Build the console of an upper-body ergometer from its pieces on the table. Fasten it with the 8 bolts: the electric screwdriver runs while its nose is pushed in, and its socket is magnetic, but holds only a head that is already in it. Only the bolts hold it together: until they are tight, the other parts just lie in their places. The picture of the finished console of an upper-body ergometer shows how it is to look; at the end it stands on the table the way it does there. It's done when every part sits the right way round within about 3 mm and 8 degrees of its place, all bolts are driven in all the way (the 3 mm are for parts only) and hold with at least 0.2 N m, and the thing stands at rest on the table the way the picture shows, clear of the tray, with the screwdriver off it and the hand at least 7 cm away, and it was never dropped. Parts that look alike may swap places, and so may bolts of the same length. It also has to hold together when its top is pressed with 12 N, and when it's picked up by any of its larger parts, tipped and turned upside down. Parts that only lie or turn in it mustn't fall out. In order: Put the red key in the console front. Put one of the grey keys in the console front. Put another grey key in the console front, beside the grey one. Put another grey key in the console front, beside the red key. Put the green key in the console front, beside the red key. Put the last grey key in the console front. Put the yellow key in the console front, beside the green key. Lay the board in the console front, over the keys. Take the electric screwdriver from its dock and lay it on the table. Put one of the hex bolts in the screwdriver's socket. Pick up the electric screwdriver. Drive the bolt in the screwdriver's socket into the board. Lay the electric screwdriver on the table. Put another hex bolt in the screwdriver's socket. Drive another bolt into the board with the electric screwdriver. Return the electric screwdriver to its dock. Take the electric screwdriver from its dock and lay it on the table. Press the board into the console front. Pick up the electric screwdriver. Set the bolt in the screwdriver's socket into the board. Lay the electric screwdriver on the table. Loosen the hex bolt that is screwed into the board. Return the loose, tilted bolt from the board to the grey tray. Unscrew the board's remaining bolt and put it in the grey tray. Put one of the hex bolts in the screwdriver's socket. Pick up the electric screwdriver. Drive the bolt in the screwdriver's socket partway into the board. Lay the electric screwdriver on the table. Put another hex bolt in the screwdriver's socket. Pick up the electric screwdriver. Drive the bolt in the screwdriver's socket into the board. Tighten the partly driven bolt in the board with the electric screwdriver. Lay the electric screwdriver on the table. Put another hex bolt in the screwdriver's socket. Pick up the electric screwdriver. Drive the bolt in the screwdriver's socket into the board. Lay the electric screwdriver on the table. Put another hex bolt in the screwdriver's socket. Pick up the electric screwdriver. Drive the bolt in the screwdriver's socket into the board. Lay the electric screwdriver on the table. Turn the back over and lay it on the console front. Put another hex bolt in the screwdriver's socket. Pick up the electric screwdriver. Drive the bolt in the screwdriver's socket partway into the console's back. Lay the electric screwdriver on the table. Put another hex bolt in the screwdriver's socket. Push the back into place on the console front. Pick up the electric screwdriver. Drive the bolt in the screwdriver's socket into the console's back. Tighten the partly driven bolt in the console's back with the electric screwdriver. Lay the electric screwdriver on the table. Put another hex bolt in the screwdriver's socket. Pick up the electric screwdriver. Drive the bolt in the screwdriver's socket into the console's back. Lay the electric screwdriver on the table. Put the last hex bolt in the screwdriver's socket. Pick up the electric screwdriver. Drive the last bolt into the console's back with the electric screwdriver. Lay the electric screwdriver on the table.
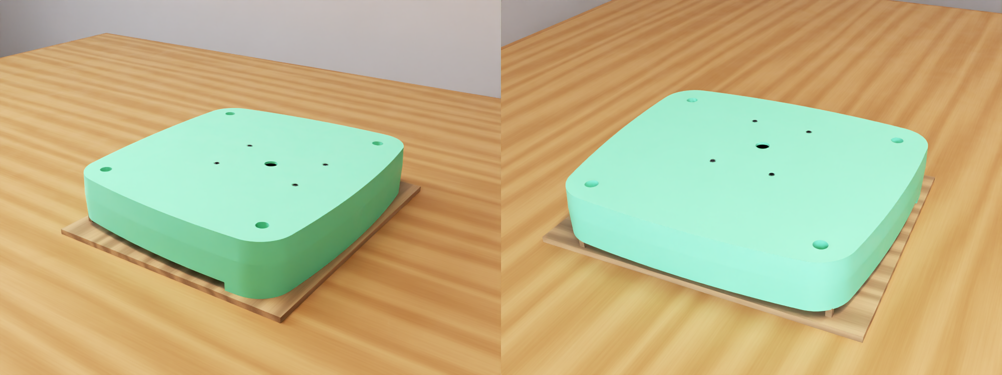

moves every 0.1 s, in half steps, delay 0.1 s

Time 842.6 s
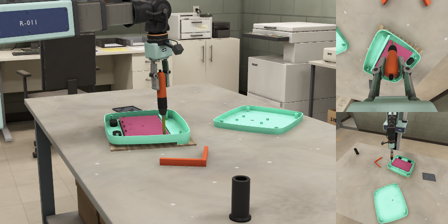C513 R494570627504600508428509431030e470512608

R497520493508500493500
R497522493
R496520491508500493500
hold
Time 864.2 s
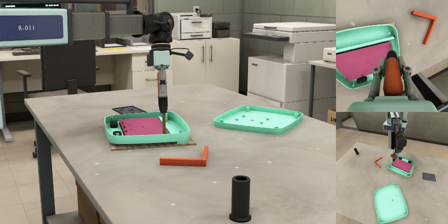C513 R494580638503596474508474404030e474522637

hold
hold
R500524504
hold
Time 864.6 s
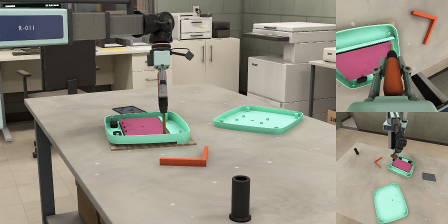C513 R494580639504596473507473404030e475522637

hold
hold
hold
hold
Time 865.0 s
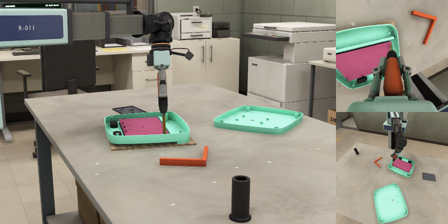C513 R494580639503596473507473404030e475522637

hold
hold
hold
hold
